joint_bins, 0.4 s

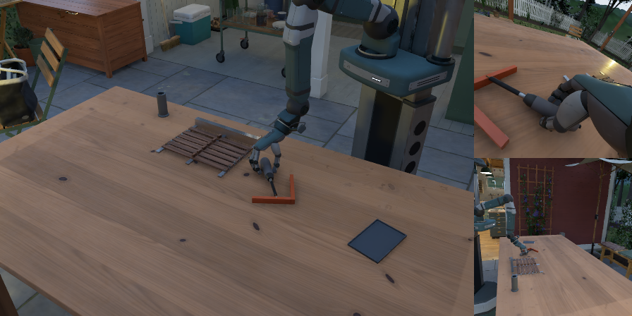R joints 1 61 123 -46 31, 525 23 19, 15 31 -94, 90 -43 0, 35, tips 15 22 124, 21 72 126, 4 72 126. Torso joints 711. Base. Camera 1239 1015 880, -43 -71 -55, -85 52 -1

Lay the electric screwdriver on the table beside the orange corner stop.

128 123 131 130 128 108 128 127 128 128 130 128 128 129 128 128 128 128 128
